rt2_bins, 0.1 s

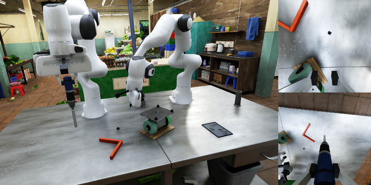R 560 -430 378, 0 0 -100, 9 -100 0, 31. L 369 -137 153, -5 -17 -98, -100 -2 6, 27. Camera 1300 -319 541, -92 23 -31, 25 97 -5

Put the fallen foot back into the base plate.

0 128 128 128 128 128 128 255 125 119 125 129 126 114 169
